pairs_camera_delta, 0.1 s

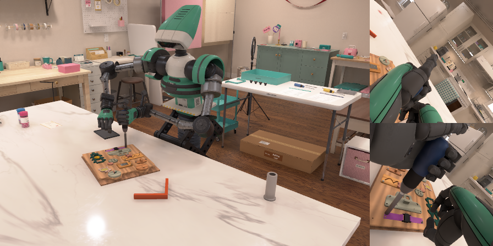R -383 58 1669, 4 100 -1, 14 -2 -99, 3, tips 17 34 107, 18 60 108, 6 43 74, -10 40 66, -22 39 59. L -365 -49 1621, -97 0 -24, -23 -31 92, 0, tips 65 -95 80, 22 -37 73, 5 -37 73, -11 -30 66, -28 -39 71. Base. Camera 713, 2 -94 -34

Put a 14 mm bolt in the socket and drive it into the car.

R: position x=+0 y=+1 z=+0 rotation rx=+0.1 ry=+0.0 rz=+0.0 grip=-1 thumb thumb_x=+1 thumb_y=+1 thumb_z=+0 index index_x=+0 index_y=+0 index_z=+0 middle middle_x=+0 middle_y=-1 middle_z=+0 ring ring_x=+0 ring_y=+0 ring_z=+0 little little_x=+0 little_y=+0 little_z=+0 | L: position x=+1 y=+2 z=-1 rotation rx=+0.1 ry=-1.4 rz=+0.1 thumb thumb_x=+0 thumb_y=-1 thumb_z=+0 index index_x=+0 index_y=-2 index_z=-5 middle middle_x=+0 middle_y=-2 middle_z=-5 ring ring_x=+0 ring_y=-1 ring_z=-5 little little_x=+0 little_y=+0 little_z=-3
